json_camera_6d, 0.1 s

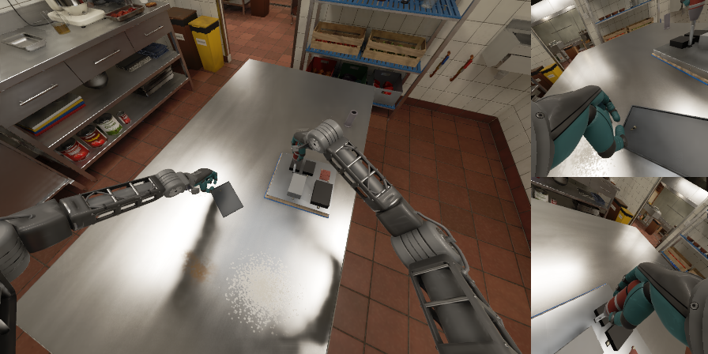R 129 -93 716, -1 54 84, -20 -83 53, 27, tips 15 23 124, 24 64 125, 7 66 126, -10 43 56. L -227 42 783, 24 55 80, -27 83 -49, 2, tips 17 -35 106, 18 -60 108, 6 -44 74, -10 -40 66. Base. Head 0 58. Camera 1479, 0 -52 -85
{"right": {"position": [0.129, -0.093, 0.716], "rotation": [-0.980, 0.160, -0.116, -0.197, -0.828, 0.526], "gripper": 0.027, "thumb": [0.015, 0.023, 0.124], "index": [0.024, 0.064, 0.125], "middle": [0.007, 0.066, 0.126], "ring": [-0.010, 0.043, 0.056]}, "left": {"position": [-0.227, 0.042, 0.783], "rotation": [0.933, 0.100, -0.346, -0.270, 0.830, -0.488], "gripper": 0.002, "thumb": [0.017, -0.035, 0.106], "index": [0.018, -0.060, 0.108], "middle": [0.006, -0.044, 0.074], "ring": [-0.010, -0.040, 0.066]}, "base": [0.000, 0.000, 0.000], "head": [0.001, 1.019]}

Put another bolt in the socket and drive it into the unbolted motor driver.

{"right": {"position": [0.129, -0.091, 0.719], "rotation": [-0.980, 0.159, -0.116, -0.197, -0.827, 0.527], "gripper": 0.012, "thumb": [0.018, 0.053, 0.114], "index": [0.022, 0.050, 0.120], "middle": [0.006, 0.050, 0.119], "ring": [-0.010, 0.042, 0.056]}, "left": {"position": [-0.227, 0.042, 0.783], "rotation": [0.933, 0.100, -0.346, -0.270, 0.830, -0.488], "gripper": 0.002, "thumb": [0.018, -0.035, 0.106], "index": [0.018, -0.060, 0.107], "middle": [0.006, -0.043, 0.074], "ring": [-0.010, -0.040, 0.066]}, "base": [0.000, 0.000, 0.000], "head": [0.001, 1.020]}
